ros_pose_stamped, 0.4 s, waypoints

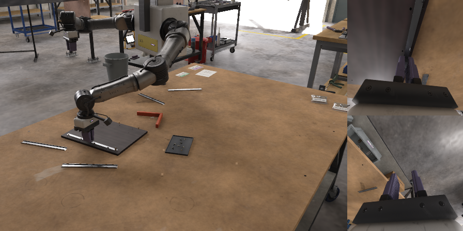R 430 -290 249, 1 1 -100, 0 -100 -1, 32. L 646 397 34, 0 0 -100, 90 43 0, 7. Base. Camera 1074 1548 705, -55 -72 -43, -80 60 2
right_pose: {position: {x: 0.4299, y: -0.2896, z: 0.2494}, orientation: {x: -1.000, y: 0.001, z: -0.003, w: 0.003}}
right_gripper: {position: 0.0318}
left_pose: {position: {x: 0.6459, y: 0.3970, z: 0.0339}, orientation: {x: 0.533, y: 0.846, z: 0.001, w: 0.002}}
left_gripper: {position: 0.0068}
base: {forward: 0.0000, left: 0.0000, turn_left: 0.000}

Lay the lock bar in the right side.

right_pose: {position: {x: 0.4298, y: -0.2892, z: 0.2494}, orientation: {x: -1.000, y: 0.001, z: -0.004, w: 0.003}}
left_pose: {position: {x: 0.6455, y: 0.3978, z: 0.0302}, orientation: {x: 0.533, y: 0.846, z: -0.001, w: 0.004}}
left_gripper: {position: 0.0000}
